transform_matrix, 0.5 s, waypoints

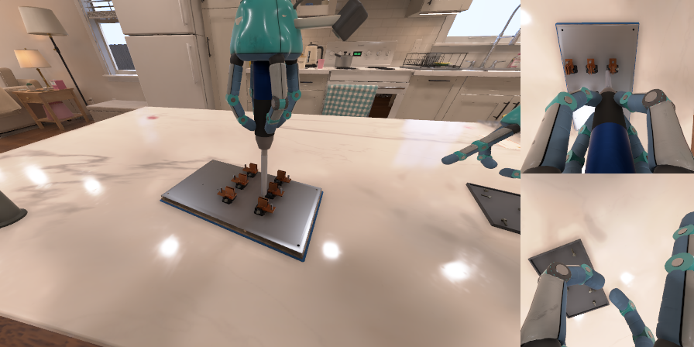R 468 -403 87, -2 11 -99, 100 -1 -2, 12, tips 0 -13 111, 92 0 112, 0 13 111, -94 0 110. L 418 21 184, 0 -1 -100, -91 -40 1, 23, tips 0 19 121, 17 0 122, 0 -17 121, -19 0 122. Base. Camera 166 7 262, 83 7 -56, 8 -100 0
right matrix: 0.017 1.000 -0.019 0.468 0.994 -0.015 0.107 -0.403 0.107 -0.021 -0.994 0.087; gripper: 0.012; thumb: 0.000 -0.013 0.111; index: 0.092 0.000 0.112; middle: 0.000 0.013 0.111; ring: -0.094 0.000 0.110
left matrix: 0.404 -0.915 -0.004 0.418 -0.915 -0.404 -0.011 0.021 0.009 0.008 -1.000 0.184; gripper: 0.023; thumb: 0.000 0.019 0.121; index: 0.017 0.000 0.122; middle: 0.000 -0.017 0.121; ring: -0.019 0.000 0.122
base: 0.000 0.000 0.000

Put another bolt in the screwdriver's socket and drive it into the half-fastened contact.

right matrix: 0.424 0.906 0.000 0.493 0.906 -0.424 0.001 -0.459 0.001 0.000 -1.000 0.062; index: 0.096 0.000 0.108; ring: -0.097 0.000 0.108
left matrix: 0.404 -0.915 -0.004 0.418 -0.915 -0.404 -0.012 0.021 0.009 0.008 -1.000 0.185; gripper: 0.008; thumb: 0.000 -0.009 0.102; index: -0.022 -0.002 0.089; middle: 0.000 0.022 0.086; ring: 0.020 -0.002 0.089
